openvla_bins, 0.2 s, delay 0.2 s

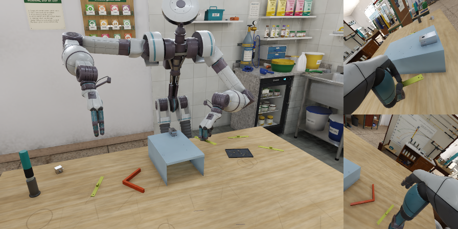R -340 52 1083, 1 93 37, 33 34 -88, 119, tips 21 -13 152, 30 130 154, 6 130 154. L 197 149 1353, -1 94 35, 59 -28 76, 0, tips 24 -46 132, 27 -69 135, 9 -56 78. Base. Camera 752, -1 -93 -37

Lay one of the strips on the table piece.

128 128 128 128 128 128 255 128 128 128 128 128 128 128 128 128 115 118 103 127 98 114 0 128 128 128 128 128 128 128 128 128 128 128 128
